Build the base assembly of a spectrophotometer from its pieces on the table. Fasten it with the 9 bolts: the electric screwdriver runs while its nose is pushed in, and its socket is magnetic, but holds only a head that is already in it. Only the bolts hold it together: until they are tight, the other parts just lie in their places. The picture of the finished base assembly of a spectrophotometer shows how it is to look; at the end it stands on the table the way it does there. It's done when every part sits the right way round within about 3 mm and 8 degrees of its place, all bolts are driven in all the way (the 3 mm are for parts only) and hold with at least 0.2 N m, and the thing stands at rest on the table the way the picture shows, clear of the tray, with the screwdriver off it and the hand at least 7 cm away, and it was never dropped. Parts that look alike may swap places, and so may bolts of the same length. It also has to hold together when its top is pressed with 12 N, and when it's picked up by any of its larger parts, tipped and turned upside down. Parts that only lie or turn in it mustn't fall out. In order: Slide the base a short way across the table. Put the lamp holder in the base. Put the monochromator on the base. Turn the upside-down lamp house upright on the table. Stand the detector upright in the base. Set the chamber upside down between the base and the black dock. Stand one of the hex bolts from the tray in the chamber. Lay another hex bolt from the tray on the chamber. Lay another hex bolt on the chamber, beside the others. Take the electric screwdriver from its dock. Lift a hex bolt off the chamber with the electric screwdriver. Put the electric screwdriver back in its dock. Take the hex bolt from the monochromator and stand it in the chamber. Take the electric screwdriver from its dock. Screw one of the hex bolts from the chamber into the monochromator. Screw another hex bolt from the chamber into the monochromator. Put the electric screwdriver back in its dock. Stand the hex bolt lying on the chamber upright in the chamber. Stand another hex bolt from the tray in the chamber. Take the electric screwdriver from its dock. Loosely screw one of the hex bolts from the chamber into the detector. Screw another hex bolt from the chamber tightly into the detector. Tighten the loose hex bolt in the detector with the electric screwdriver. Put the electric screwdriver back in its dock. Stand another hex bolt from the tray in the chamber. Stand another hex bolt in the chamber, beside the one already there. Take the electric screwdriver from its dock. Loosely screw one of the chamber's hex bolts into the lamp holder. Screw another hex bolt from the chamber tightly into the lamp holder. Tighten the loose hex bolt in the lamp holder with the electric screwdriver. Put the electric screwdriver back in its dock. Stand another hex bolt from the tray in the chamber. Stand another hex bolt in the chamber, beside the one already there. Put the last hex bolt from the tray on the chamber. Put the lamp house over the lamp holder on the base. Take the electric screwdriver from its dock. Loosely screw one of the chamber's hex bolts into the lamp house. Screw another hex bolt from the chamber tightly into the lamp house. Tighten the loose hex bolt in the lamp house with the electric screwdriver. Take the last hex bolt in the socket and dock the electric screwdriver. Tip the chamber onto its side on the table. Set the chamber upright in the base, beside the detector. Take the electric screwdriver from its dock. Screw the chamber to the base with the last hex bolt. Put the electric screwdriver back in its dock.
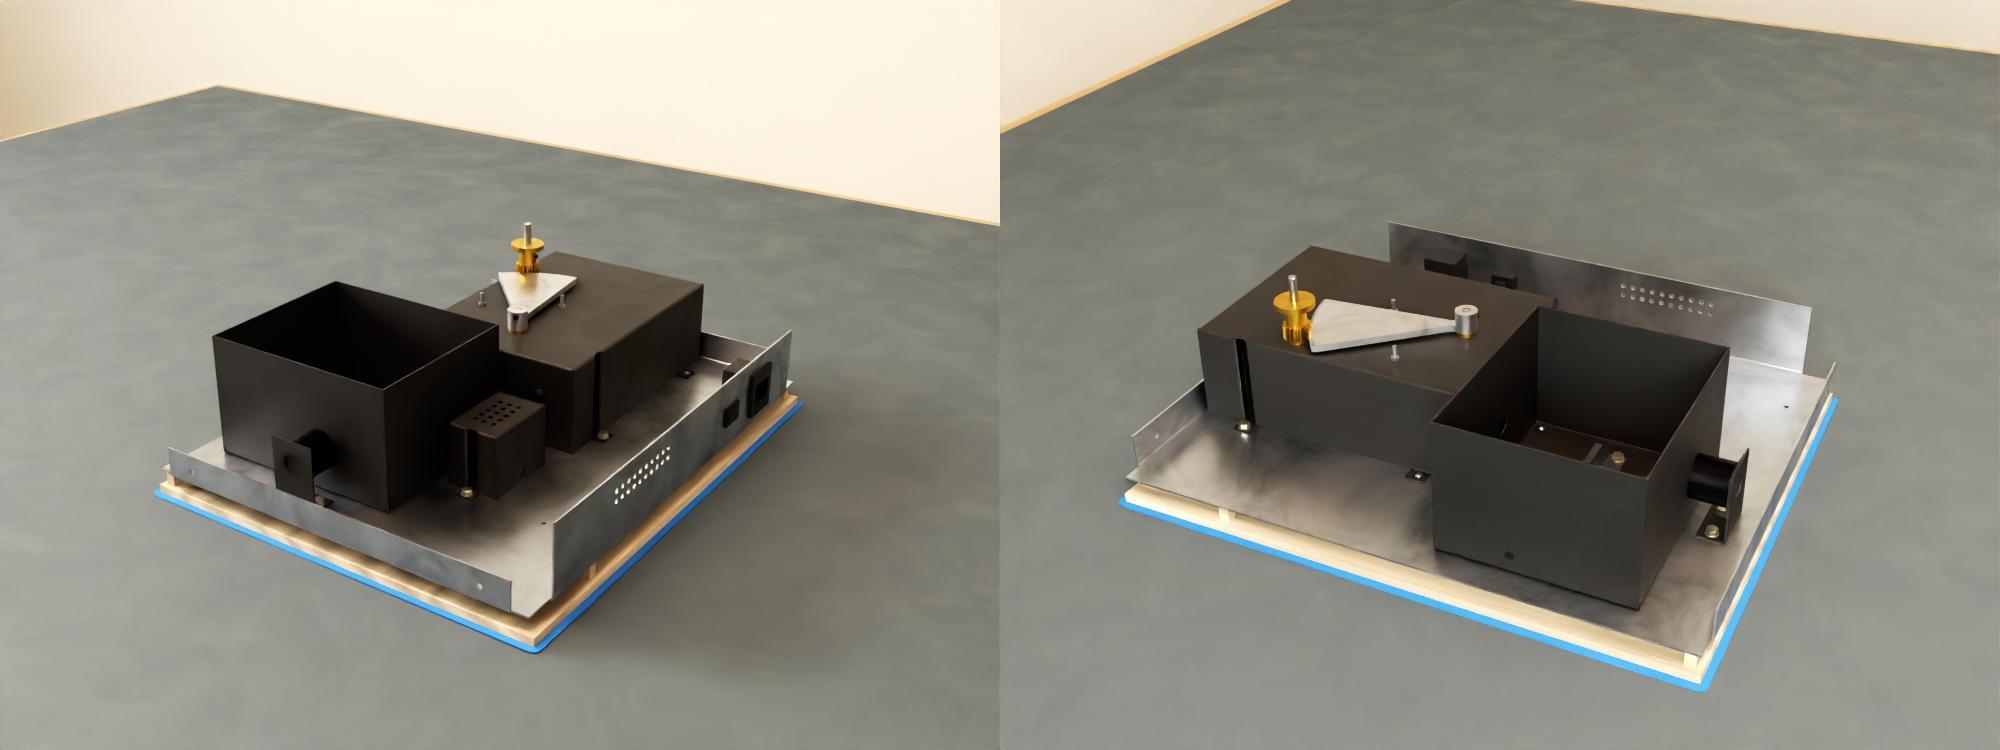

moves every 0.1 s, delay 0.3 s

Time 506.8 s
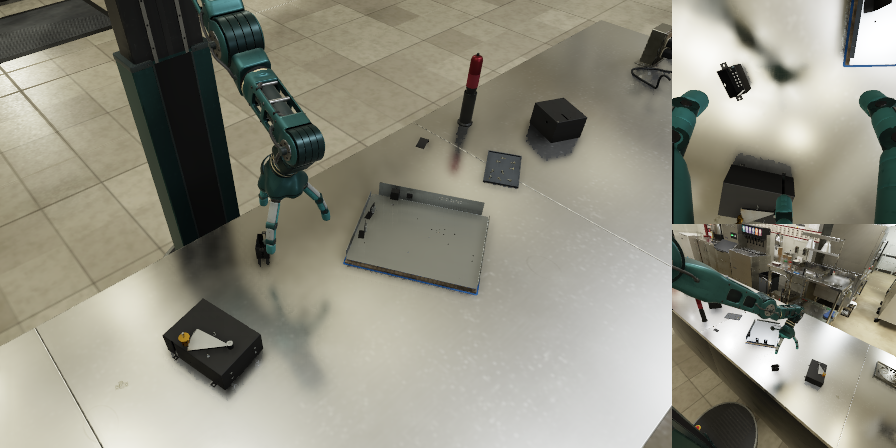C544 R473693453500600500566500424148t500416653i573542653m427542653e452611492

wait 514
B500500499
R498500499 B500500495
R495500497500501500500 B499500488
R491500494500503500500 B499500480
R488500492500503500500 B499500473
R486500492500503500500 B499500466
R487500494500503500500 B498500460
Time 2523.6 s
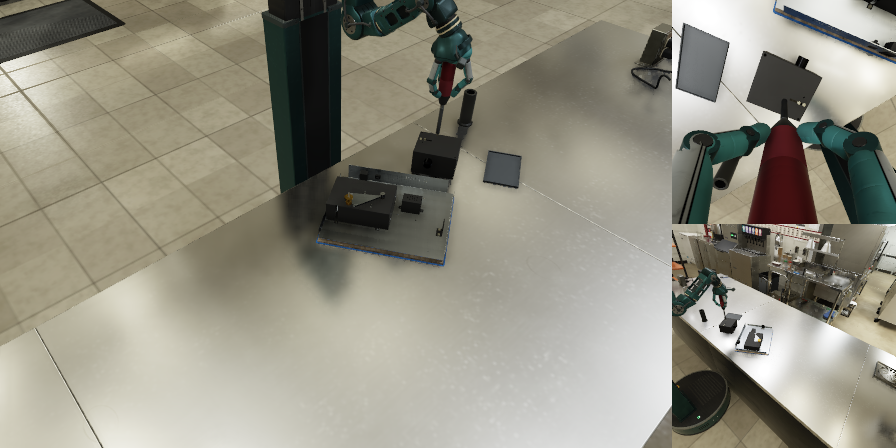C544 R571675556499600500410499543028t500477651i520511652m481511652e518650607

Ri472479480m529478478
Ri472479480m529478478
Ri472479480m529478478
Ri472479480m529478478
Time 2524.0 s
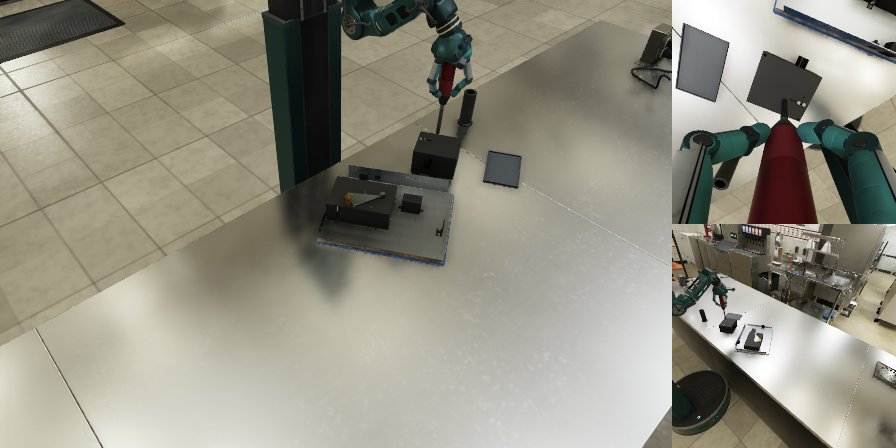C544 R571675556499600500410499543028t500477651i520511652m481511652e518650607

Ri472479480m529478478
Ri473479480m529478478
R500499499i473479480m529478478
R498498491500502500500i473479480m529478478
R495496479500504500500i473479480m529478478
R492495466500507500500i473479480m529478478
R490495457500509500500i473479480m529478478
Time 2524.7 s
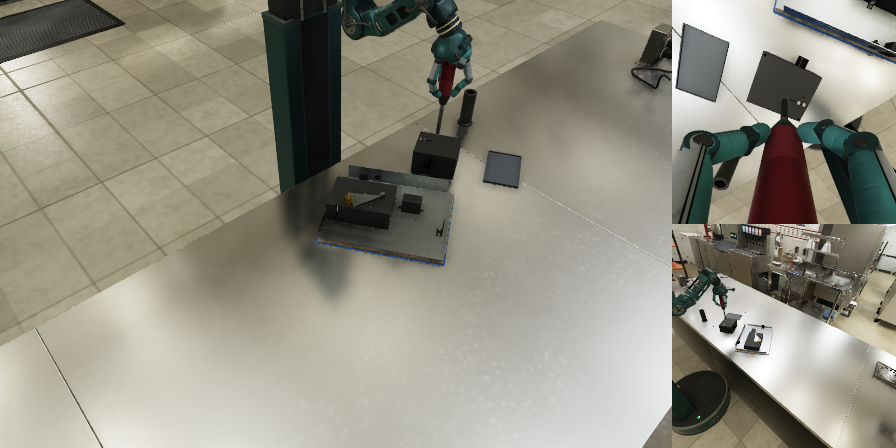C544 R571675555499600500410499543028t500477651i520511652m481511652e518650606

R490495451499510501500i473479480m529478477
R489495449499510501500i473479480m529478477
R489496449500511501500t500526486i473479480m529478478
R489498450500511500500i473479480m529478478
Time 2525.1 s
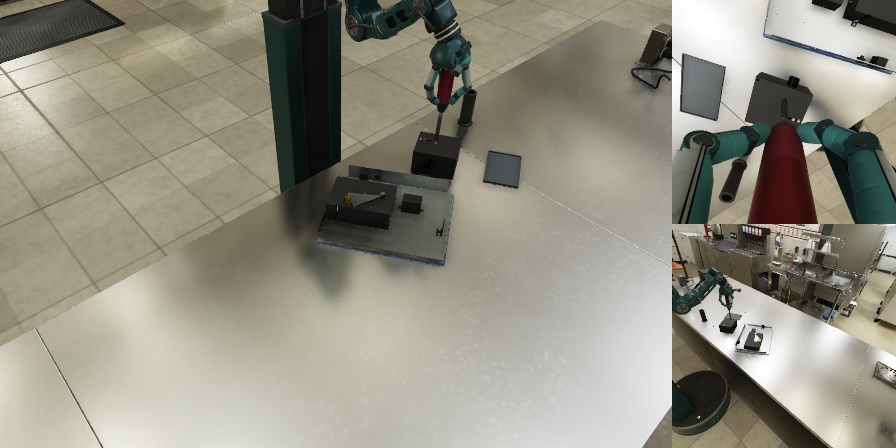C544 R567674540499600501415499553028t500477651i520511652m481511652e522647596

R489499449499511500500t500527485i473479480m529478477
R489500449499510501500i473479480m529478478
R490505454499509500500i473479480m529478477
R491512462499508500500t500526486i473479480m529478478
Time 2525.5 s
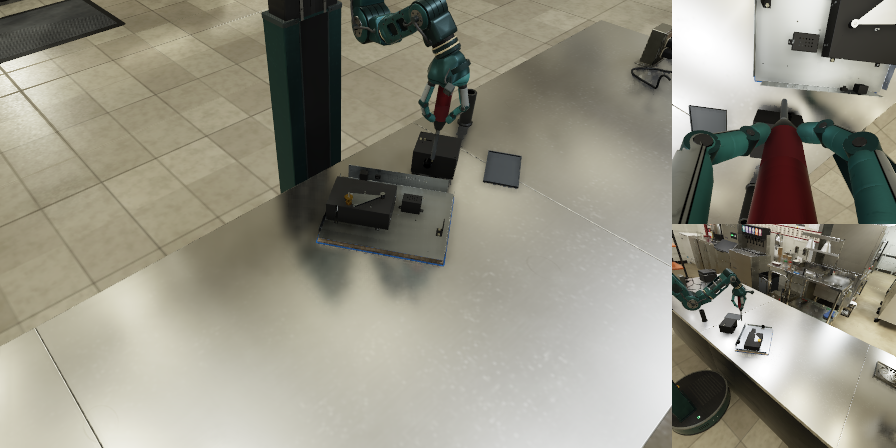C544 R562673518498600502425498566028t500477651i520511652m481511652e524642582

R494519477499505500500i473479480m529478478
R497522492i473479480m529478477
R500520500t500527485i473479480m529478478
R501515502499500500500i473479480m529478478
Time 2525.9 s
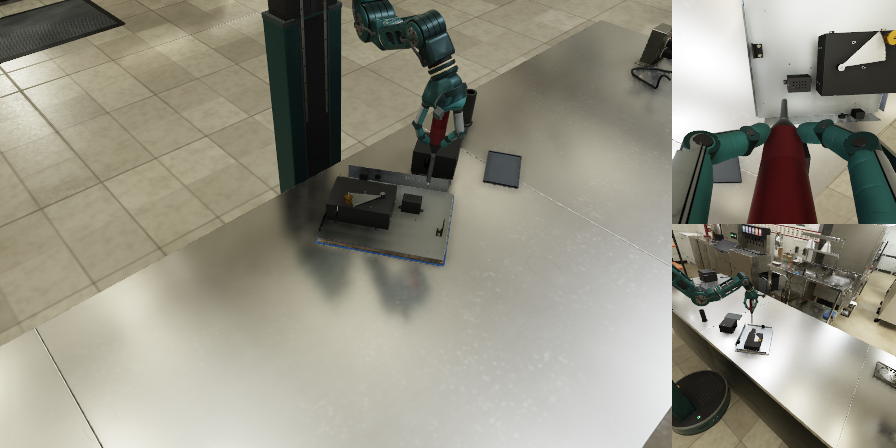C544 R557677499498600502434497575028t500477651i520511652m481511652e525636572

R501512502i473479480m529478477
R500512501t500526485i473479480m529478477
R500508500i473479480m529478477
Ri473479480m529478477
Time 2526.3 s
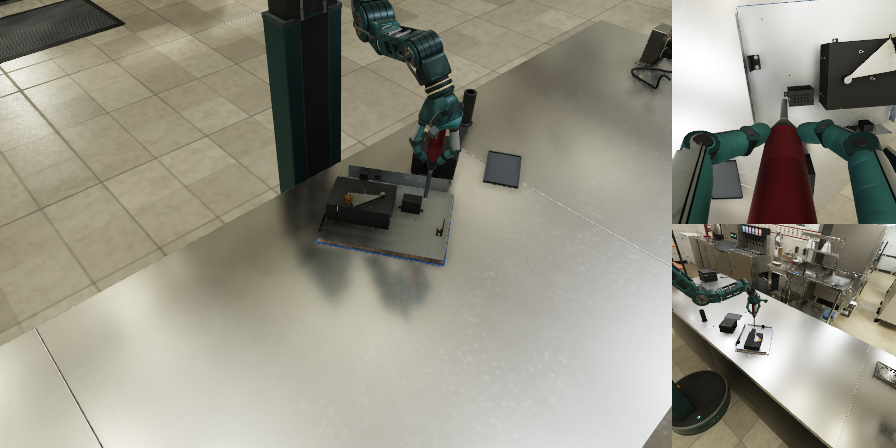C544 R557685499498600501435498576028t500477651i520511652m481511652e524637573

Ri473479480m528478477
Ri473479480m528478477
Ri473479480m528478477
Ri473479480m528478477
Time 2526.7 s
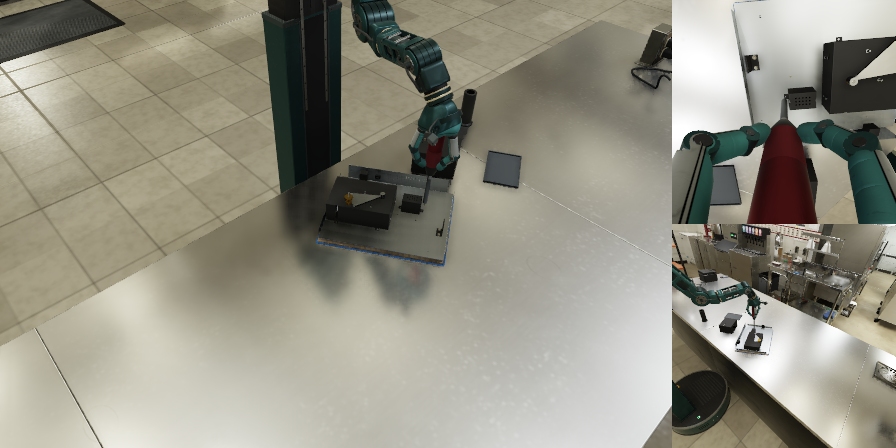C544 R557689499498600501435498576028t500477651i520511652m481511652e524637574

Ri473479481m528478478
Ri473479480m528478478
Ri473479480m528478478
Ri473479480m528478477
Ri473479480m528478477
Ri473479481m528478478
Ri473479480m528478478
Ri473479480m528478478
Ri473479480m528478477
Ri473479481m528478478
Ri473479481m528478478
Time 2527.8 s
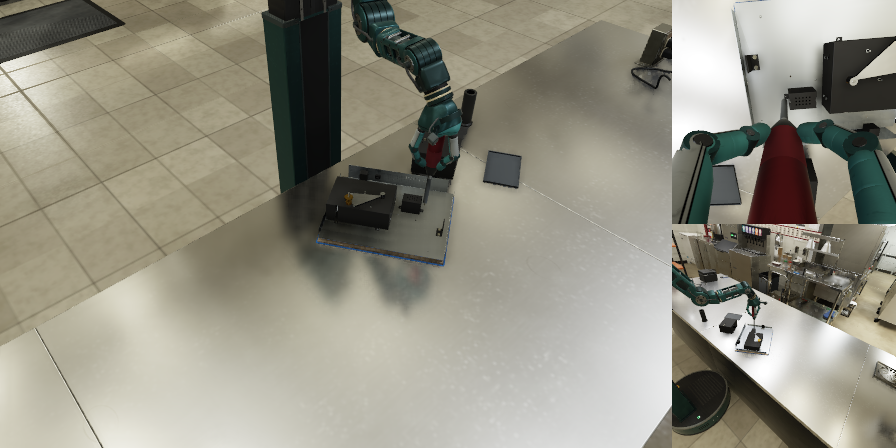C544 R557689499498600501435498576028t500477651i520511652m481511652e524637574

Ri473479480m528478478
Ri473479480m528478478
Ri473479481m528478478
Ri473479481m528478478
Ri473479481m528478478
Ri473479480m528478478
Ri473479480m528478478
Ri473479480m528478478
Ri473479481m528478478
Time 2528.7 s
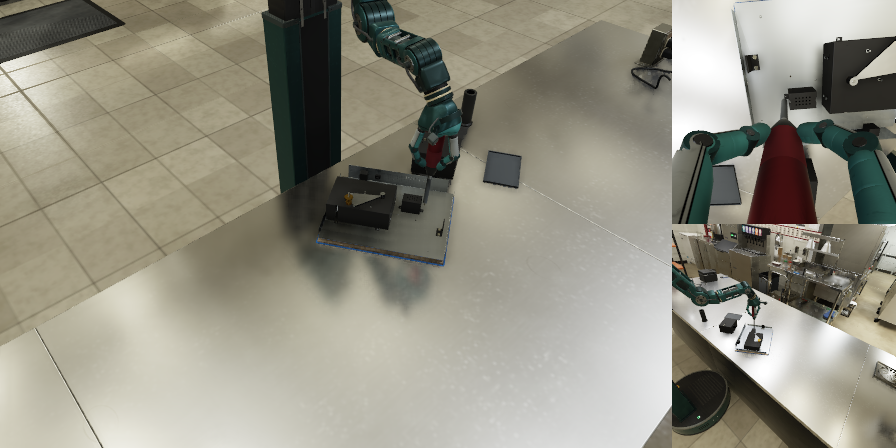C544 R557689499498600501435498576028t500477651i520511652m481511652e524637574

Ri473479481m528478478
Ri473479481m528478478
Ri473479480m528478478
Ri473479480m528478478
Ri473479480m528478478
Ri473479481m528478478
Ri473479481m528478478
Ri473478481m528478478
Ri473478480m528478478
Ri473478480m528478478
Ri473478480m528478478
Ri473478481m528478478
Ri473478481m528478478
Ri473478480m528478478
Ri473478480m528478478
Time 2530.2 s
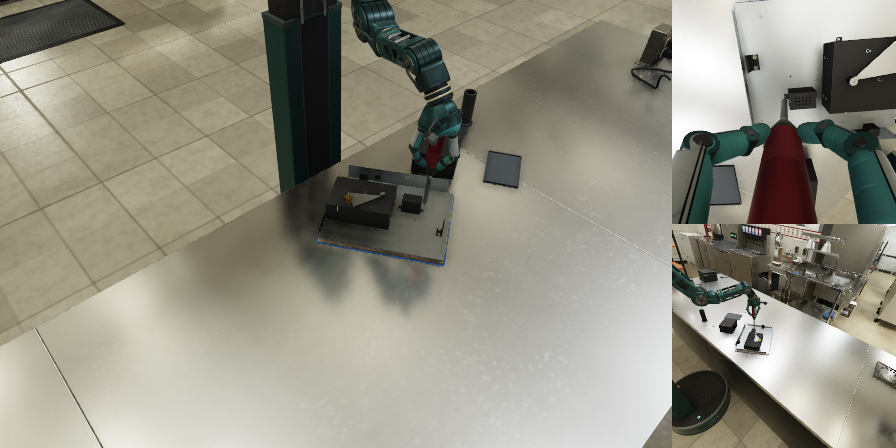C544 R557689499498600501435498576028t500477651i520511652m481511652e524637574

Ri473478480m528478478
Ri473478480m528478478
Ri473478480m528478478
Rt500526486i473478480m528478478
Ri473478480m528478478
Ri473478481m528478478
Ri473478480m528478478
Ri473478480m528478478
Ri473478480m528478478
Ri473478480m528478478
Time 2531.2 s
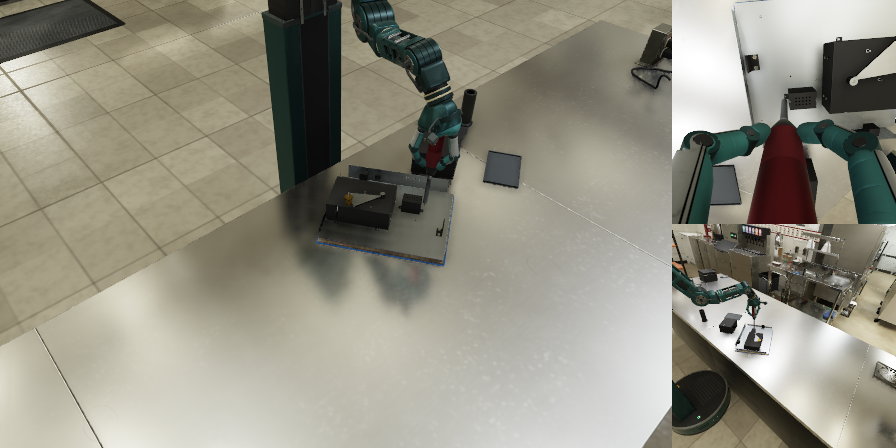C544 R557689499498600501435498576028t500477651i520511652m481511652e524637574

Ri473478480m528478478
Ri473478480m528478478
Ri473478480m528477478
Ri473478480m528477478
Ri473478480m528477478
Ri473478481m528477478
Ri473478481m528477478
Ri473478480m528477478
Ri473478480m528477478
Ri473478480m528477478
Ri473478480m528477478
Ri473478480m528477478
Ri473478480m528477478
Ri473478480m528477478
Ri473478480m528477478
Ri473478480m528477478
Ri473478480m528477478
Ri473478480m528477478
Ri473478480m528477478
Ri473478480m528477478
Ri473478480m528477478
Ri474478480m528477478
Ri474478480m528477478
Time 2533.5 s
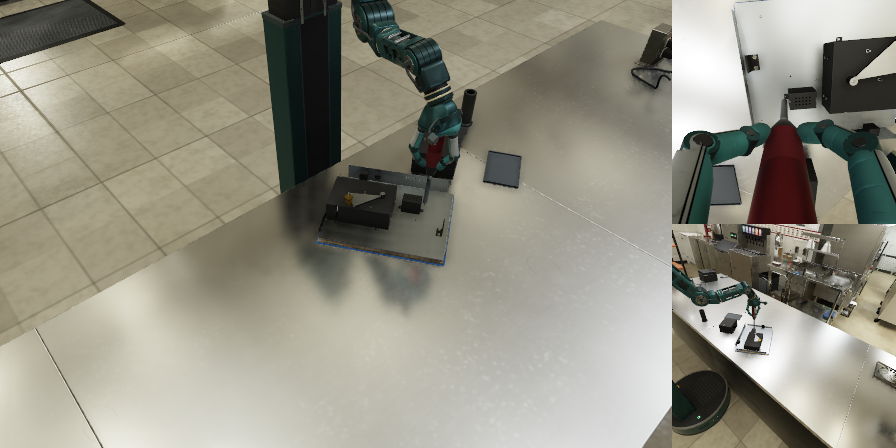C544 R557689499498600501435498576028t500477651i520511652m481511652e524637574

Ri474478480m528477478
Ri474478480m528477478
Ri474478480m528477478
Ri474478480m528477478
Ri474478480m528477478
Ri474478480m528477478
Ri474478480m528477478
Ri474478480m528477478
Ri474478480m528477478
Ri474478480m528477478
Ri474478480m528477478
Ri474478480m528477478
Ri474478480m528477478
Ri474478480m528477478
Ri474478480m528477478
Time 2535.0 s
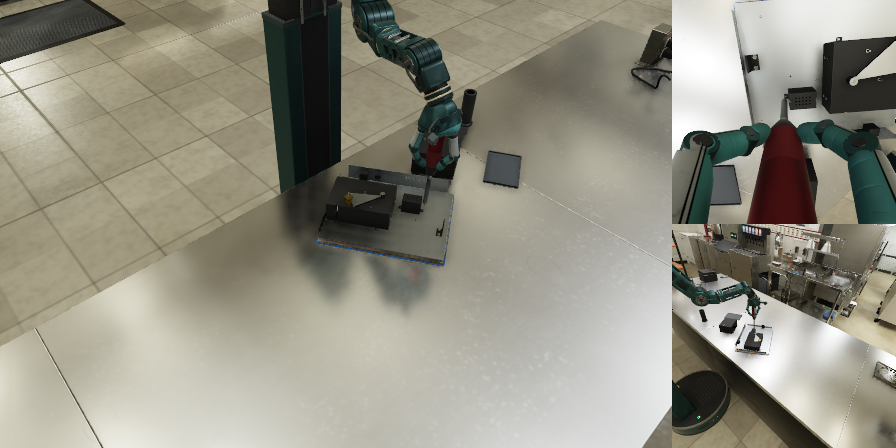C544 R557689499498600501435498576028t500477651i520511652m481511652e524637574

Ri474478480m528477478
Ri474478480m528477478
Ri474478480m528477478
Ri474478480m528477478
Ri474478480m528477478
Ri474478480m528477478
Ri474478480m528477478
Ri474478480m528477478
Ri474478480m528477478
Ri474478480m528477478
Ri474478480m527477478
Ri474478480m527477478
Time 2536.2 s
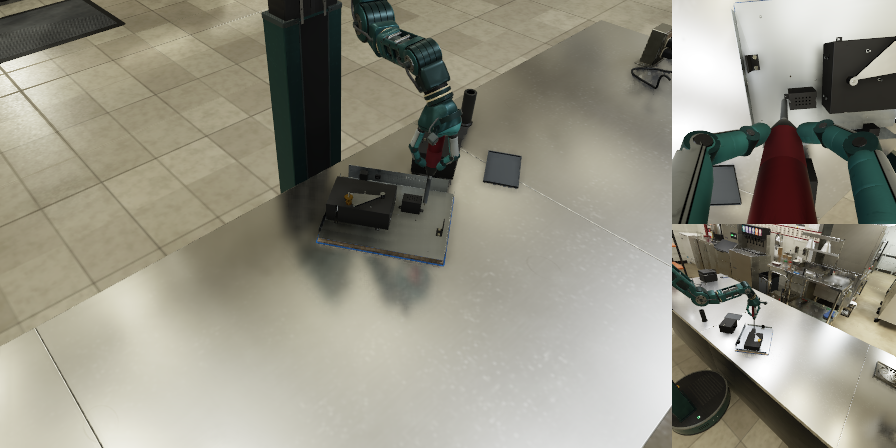C544 R557689499498600501435498576028t500477651i520511652m481511652e524637574

Ri474478480m527477478
Ri474478480m527477478
Ri474478480m527477478
Ri474478480m527477478
Ri474478480m527477478
Ri474478480m527477478
Ri474478480m527477478
Ri474478480m527477478
Ri474478480m527477478
Ri474478480m527477478
Ri474478480m527477478
Ri474478480m527477478
Ri474478480m527477478
Ri474478480m527477478
Ri474478480m527477478
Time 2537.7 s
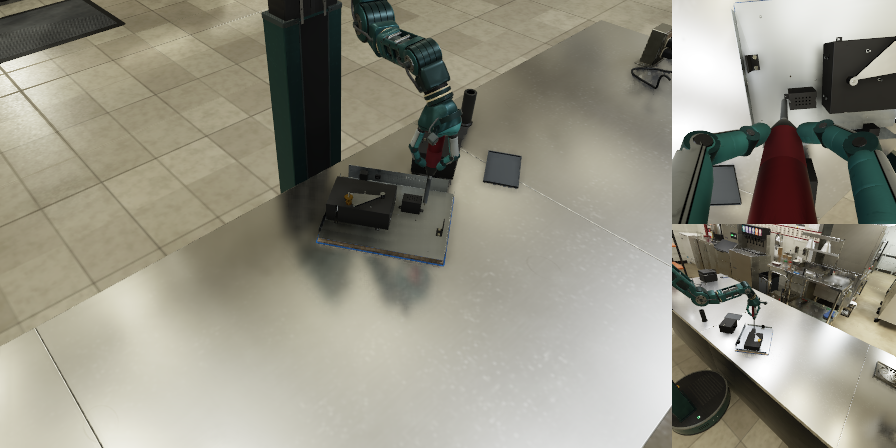C544 R557689499498600501435498576028t500477651i520511652m481511652e524637574

Ri474478480m527477478
Ri474478480m527477478
Ri474478480m527477478
Ri474478480m527477478
Ri474478480m527477478
Ri474478480m527477478
Ri474478480m527477478
Ri474478480m527477478
Ri474478480m527477478
Ri474478480m527477478
Ri474478480m527477478
Ri474478480m527477478
Ri474478480m527477478
Ri474478480m527477478
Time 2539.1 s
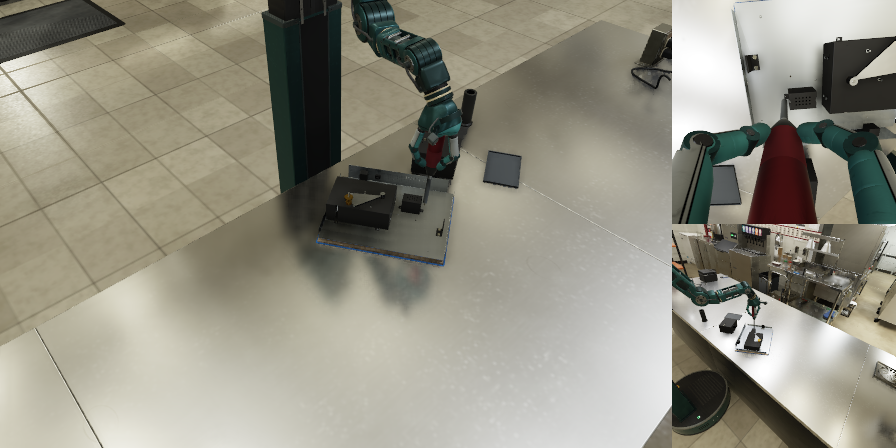C544 R557689499498600501435498576028t500477651i520511652m481511652e524637574

Ri474478480m527477478
Ri474478480m527477478
Ri474478480m527477478
Ri474478480m527477478
Ri474478480m527477478
Ri474478480m527477478
Ri474478481m527477479
Ri474478481m527477479
Ri474478480m527477478
Ri474478480m527477478
Ri474478480m527477478
Ri474478481m527477479
Ri474478481m527477479
Ri474478480m527477478
Ri474478480m527477478
Ri474478481m527477479
Ri474478481m527477479
Ri474478481m527477479
Ri474478480m527477478
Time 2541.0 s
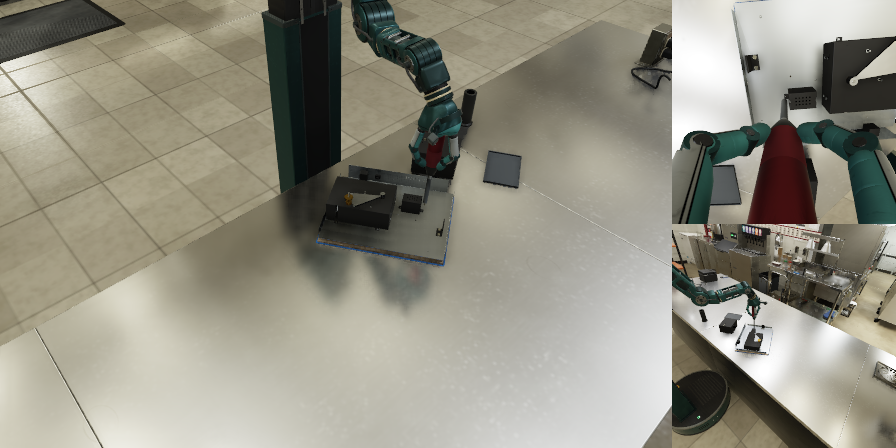C544 R557689499498600501435498576028t500477651i520511652m481511652e524637574

Ri474478480m527477478
Ri474478481m527477479
Ri474478481m527477479
Ri474478481m527477479
Ri474478481m527477479
Ri474478481m527477479
Ri474478481m527477479
Ri474478481m527477479
Ri474478481m527477479
Ri474478481m527477479
Ri474478481m527477479
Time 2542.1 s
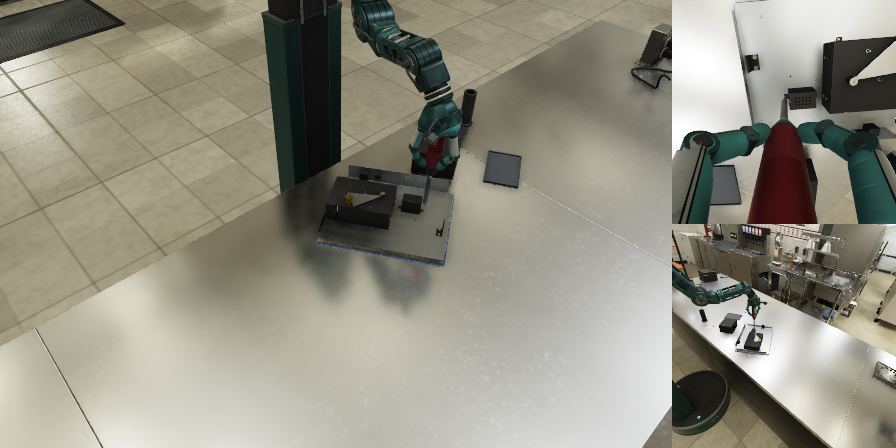C544 R557689499498600501435498576028t500477651i520511652m481511652e524637574

Ri474478481m527477479
Ri474478481m527477479
Ri474478481m527477479
Ri474478481m527477479
Ri474478481m527477479
Ri474478481m527477479
Ri474478481m527477479
Ri474478481m527477479
Ri474478481m527477479
R500501501i474478481m527477479
R499505502499500499500i474478481m527477479
R498508502499500498500i474478481m527477479
R498506502i474478481m527477479
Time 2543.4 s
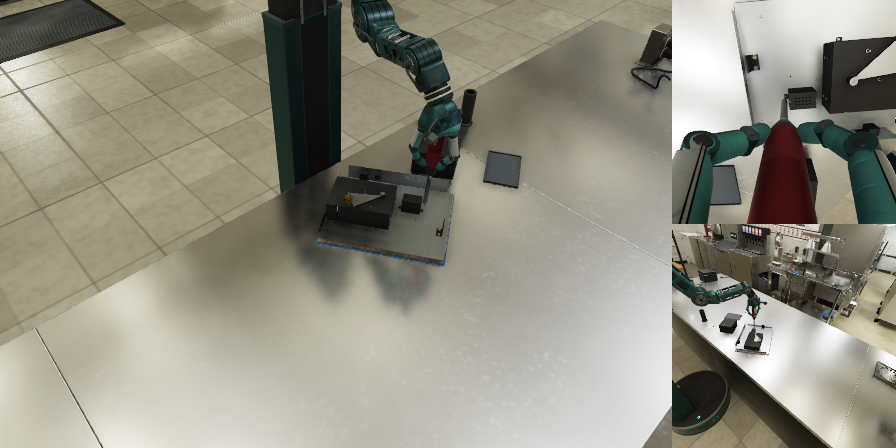C544 R557689499498600501435498576028t500477651i520511652m481511652e524637574

R498504501i474478481m527477479
R498503501i474478481m527477479
R499502501i474478481m527477479
Ri475478481m527477479
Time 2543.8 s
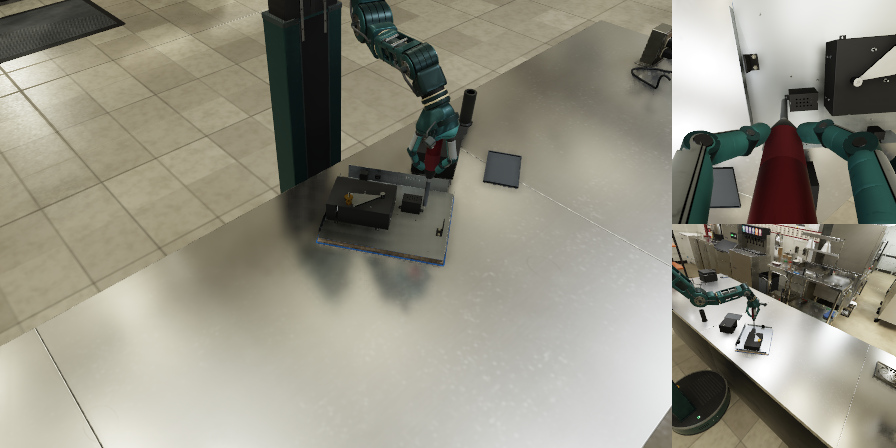C544 R556692499500600500435500576028t500477651i520511652m481511652e523638575

Ri475478481m527477479
Ri475478481m527477479
Ri475478481m527477479
Ri475478481m527477479
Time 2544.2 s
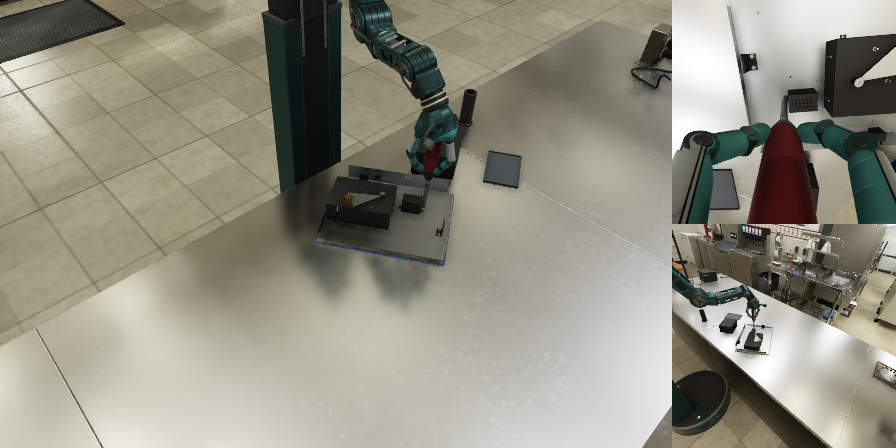C544 R556693500500600500435500576028t500477651i520511652m481511652e523639576

Ri475478481m527477479
Ri475478481m527477479
Ri475478481m527477479
R499500501i475478481m527477479
R499501501i475478481m527477479
R499502500i475478481m527477479
R500501500i475478481m527477479
R500500500i475478481m527477479
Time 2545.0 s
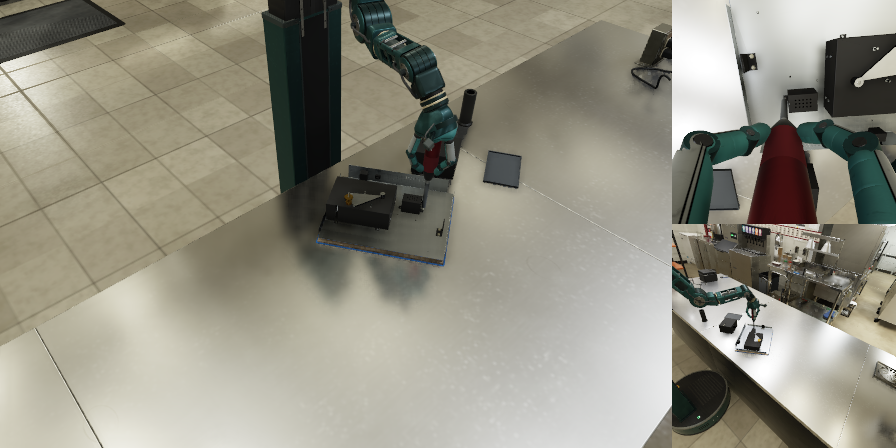C544 R556693500500600500435500576028t500477651i520511652m481511652e523639576

Ri475478481m527476479
Ri475478481m527476479
Ri475478481m527476479
Ri475478481m527476479
Ri475478481m527476479
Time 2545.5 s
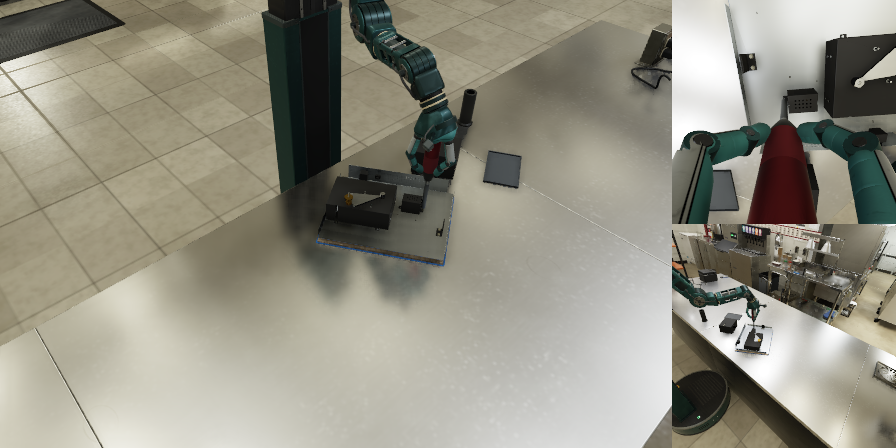C544 R556694500500600500435500576028t500477651i520511652m481511652e523639576

Ri475478481m527476479
Ri475478481m527476479
Ri475478481m527476479
Ri475478481m527476479
Ri475478481m527476479
Ri475478481m527476479
Ri475478481m527476479
Ri475478481m527476479
Ri475478481m527476479
Ri475478481m527476479
Ri475478481m527476479
Ri475478481m527476479
Ri475478481m527476479
Ri475478481m527476479
Ri475478481m527476479
Ri475478481m527476479
Ri475478481m527476479
Ri475478481m527476479
Ri475478481m527476479
Ri475478481m526476479
Ri475478481m526476479
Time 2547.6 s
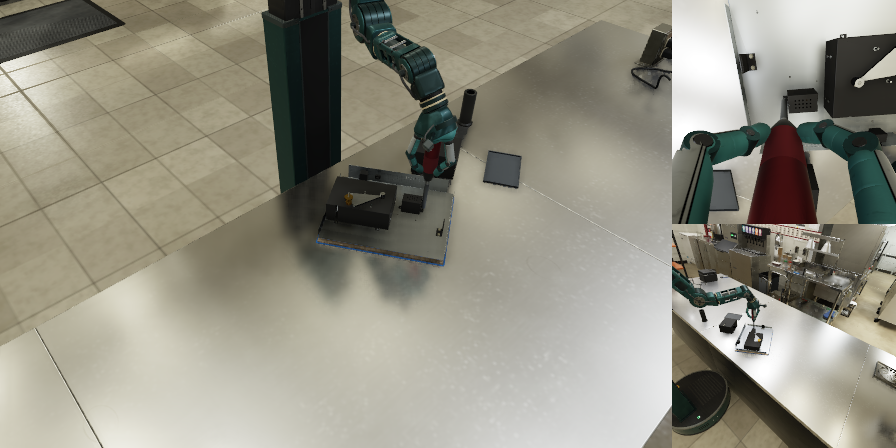C544 R556694500500600500435500576028t500477651i520511652m481511652e523639576

Ri475478481m526476479
Ri475478481m526476479
Ri475478481m526476479
Ri475478481m526476479
Ri475478481m526476479
Ri475478481m526476479
Ri475478481m526476479
Ri475478481m526476479
Ri475478481m526476479
Ri475478481m526476479
Ri475478481m526476479
Ri475478481m526476479
Ri475478481m526476479
Ri475478481m526476479
Ri475478481m526476479
Ri475478481m526476479
Ri475478481m526476479
Ri475478481m526476479
Ri475478481m526476479
Ri475478481m526476479
Ri475478481m526476479
Ri475478481m526476479
Ri475478481m526476479
Ri475478481m526476479
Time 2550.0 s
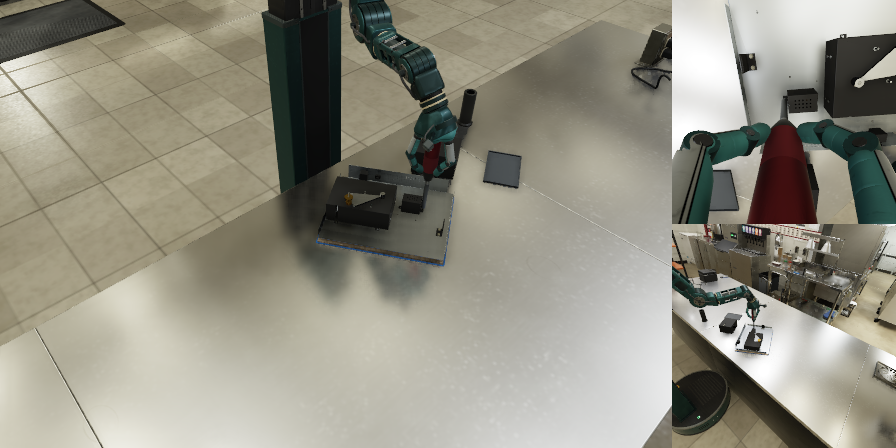C544 R556694500500600500435500576028t500477651i520511652m481511652e523639576

Ri475478481m526476479
Ri475478481m526476479
Ri475478481m526476479
Ri475478481m526476479
Ri475478481m526476479
Ri475478481m526476479
R500498500i475478481m526476479
R500497500i475478481m526476479
R499497499i475478481m526476479
R498498498i475478481m526476479
Ri475478481m526476479
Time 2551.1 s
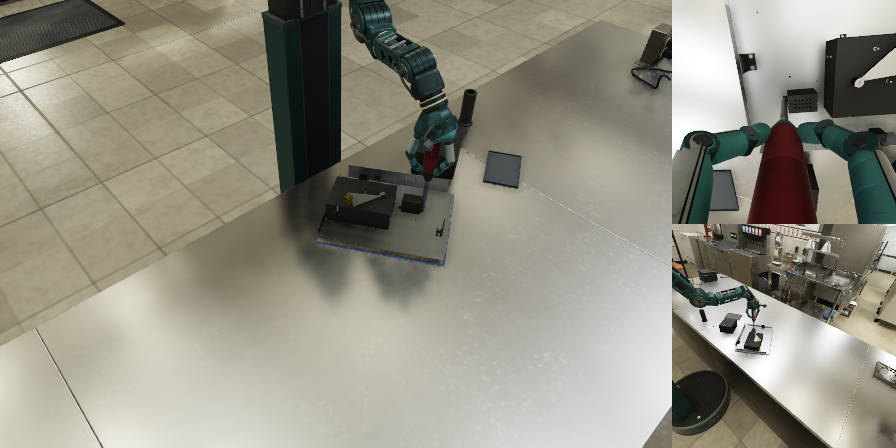C544 R556694500500600500435500576028t500477651i520511652m481511652e523639576

Ri475478481m526476479
Ri475478481m526476479
Ri475478481m526476479
R500499500i475478481m526476479
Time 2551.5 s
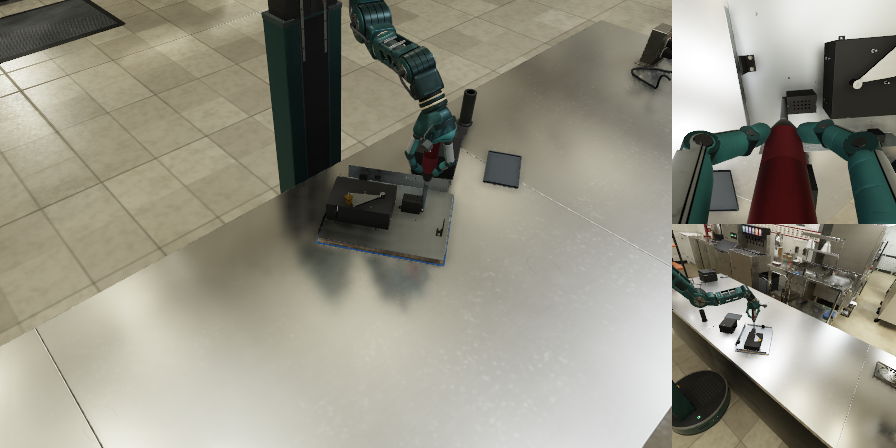C544 R555693499500600500435500576028t500477651i520511652m481511652e523639575

Ri475478481m526476479
Ri475478481m526476479
R500499500i475478481m526476479
R500501500i475478481m526476479
R500501500i475478481m526476479
R500500500i475478481m526476479
Ri475478481m526476479
